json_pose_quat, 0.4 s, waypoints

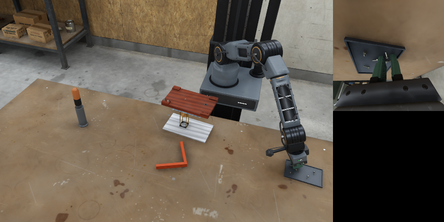R 467 393 21, -13 31 -94, -92 -38 0, 14. Base. Camera 1387 123 979, -72 -24 -65, -32 95 0
{"arm": {"position": [0.467, 0.393, 0.021], "rotation": [0.095, -0.819, 0.547, 0.144], "gripper": 0.014}, "base": [0.000, 0.000, 0.000]}

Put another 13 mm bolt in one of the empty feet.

{"arm": {"position": [0.466, 0.393, 0.020], "gripper": 0.000}, "base": [0.001, 0.000, 0.000]}
